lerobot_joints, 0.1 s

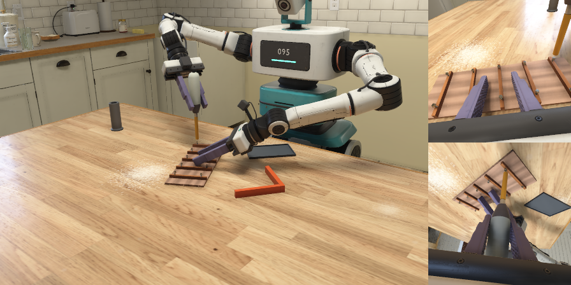R joints 121 52 -116 106 -53 42 152, 509 -90 916, 27 66 -70, -93 38 0, 36. L joints 81 38 -98 91 -71 16 -30, 592 -12 784, 41 -78 -47, -89 -46 0, 48. Torso joints 199. Base. Camera 1455 799 1275, -71 -62 -35, -65 76 -3
{"right_j1.pos": 120.9, "right_j2.pos": 51.8, "right_j3.pos": -116.0, "right_j4.pos": 106.3, "right_j5.pos": -52.6, "right_j6.pos": 42.0, "right_j7.pos": 152.1, "right_grip.pos": 28, "left_j1.pos": 80.6, "left_j2.pos": 37.9, "left_j3.pos": -98.2, "left_j4.pos": 90.9, "left_j5.pos": -71.1, "left_j6.pos": 16.3, "left_j7.pos": -29.5, "left_grip.pos": 38, "t1.pos": 199.4, "forward.pos": 0.0, "left.pos": 0.0, "turn_left.pos": 0.0}

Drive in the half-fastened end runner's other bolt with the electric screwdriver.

{"right_j1.pos": 120.8, "right_j2.pos": 51.8, "right_j3.pos": -116.0, "right_j4.pos": 106.2, "right_j5.pos": -52.6, "right_j6.pos": 42.0, "right_j7.pos": 151.9, "right_grip.pos": 0, "left_j1.pos": 80.8, "left_j2.pos": 37.3, "left_j3.pos": -99.5, "left_j4.pos": 90.3, "left_j5.pos": -71.7, "left_j6.pos": 17.0, "left_j7.pos": -29.0, "left_grip.pos": 38, "t1.pos": 199.0, "forward.pos": 0.1, "left.pos": 0.0, "turn_left.pos": 0.0}
